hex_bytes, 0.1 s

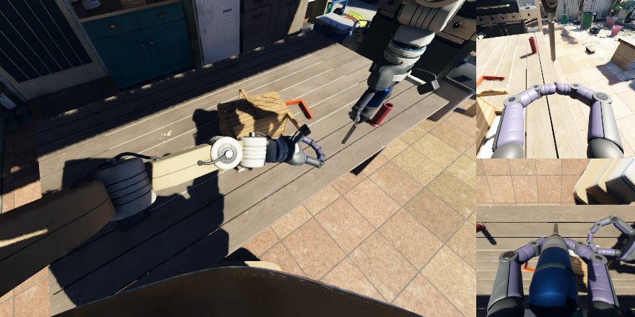R 322 358 387, 2 100 -2, -86 1 -50, 24, tips 0 -21 145, 0 19 145. L 236 459 351, 87 38 32, 34 0 -94, 0, tips 0 7 130, 0 -6 130. Base. Head 0 55. Camera 671, 0 82 57, 100 0 0

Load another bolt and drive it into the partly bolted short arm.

800800800800800800ECF8008008008008008008047F9802800800800FFF80080080080080080082D75E892800800
